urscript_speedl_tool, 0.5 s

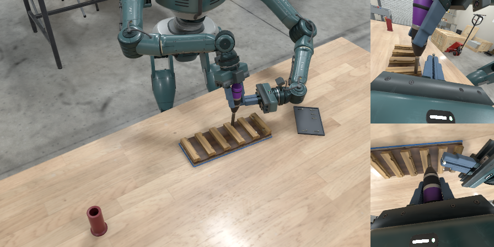R 178 804 934, 24 91 -33, 81 0 59, 36. L 198 846 981, -99 8 -14, -14 0 99, 2. Base. Camera 949, 0 70 72, 100 -1 0

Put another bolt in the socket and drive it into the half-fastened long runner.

speedl(in_tool([0.001, 0.001, 0.002, 0.00, 0.00, 0.00]), a=5) # right
rq_move(255) # right
speedl(in_tool([0.000, 0.000, 0.000, 0.00, 0.00, 0.00]), a=5) # left
rq_move(243) # left
set_base([0.000, 0.000, 0.000])
